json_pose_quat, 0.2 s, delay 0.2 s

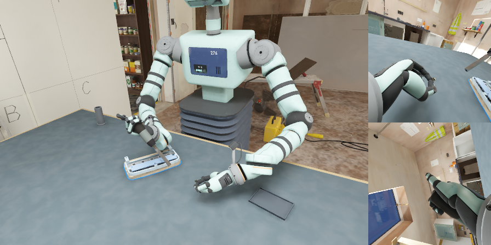R 565 -30 266, 21 32 92, 92 -38 -8, 0, tips 61 77 65, 18 31 72, 4 22 61. L 553 183 59, -1 -88 -47, -100 1 0, 0, tips 15 -34 89, 16 -45 91, 6 -38 53. Base. Camera 1032 457 549, -75 -49 -44, -52 85 -4
{"right": {"position": [0.565, -0.030, 0.266], "rotation": [0.553, -0.182, -0.076, -0.810], "gripper": 0.000, "thumb": [0.061, 0.077, 0.065], "index": [0.018, 0.031, 0.072], "middle": [0.004, 0.022, 0.061]}, "left": {"position": [0.553, 0.183, 0.059], "rotation": [0.367, 0.603, -0.609, 0.362], "gripper": 0.000, "thumb": [0.015, -0.034, 0.089], "index": [0.016, -0.045, 0.091], "middle": [0.006, -0.038, 0.053]}, "base": [0.000, 0.000, 0.000]}

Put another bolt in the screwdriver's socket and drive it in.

{"right": {"rotation": [0.553, -0.182, -0.075, -0.809], "thumb": [0.054, 0.081, 0.067], "index": [0.018, 0.030, 0.062], "middle": [0.004, 0.024, 0.051]}, "left": {"position": [0.554, 0.134, 0.067], "rotation": [0.346, 0.611, -0.625, 0.342], "thumb": [0.016, -0.039, 0.087], "index": [0.017, -0.041, 0.089]}}
